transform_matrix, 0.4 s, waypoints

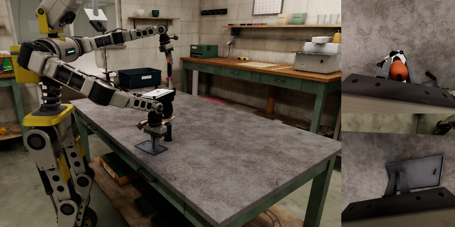R 502 -86 783, -1 0 -100, -77 64 1, 10. L 578 431 1134, 24 8 -97, 33 -94 0, 34. Base. Camera 567 -1196 1336, 1 95 -32, 100 -1 0
right matrix: -0.635 -0.772 -0.007 0.502 -0.772 0.635 0.003 -0.086 0.002 0.007 -1.000 0.783; gripper: 0.010
left matrix: 0.913 0.328 0.244 0.578 0.318 -0.945 0.082 0.431 0.257 0.003 -0.966 1.134; gripper: 0.034
base: 0.000 0.000 0.000

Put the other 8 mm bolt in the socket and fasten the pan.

right matrix: -0.635 -0.772 -0.004 0.503 -0.772 0.635 0.004 -0.085 0.000 0.006 -1.000 0.774
left matrix: 0.913 0.328 0.244 0.577 0.318 -0.945 0.082 0.432 0.257 0.003 -0.966 1.131; gripper: 0.024
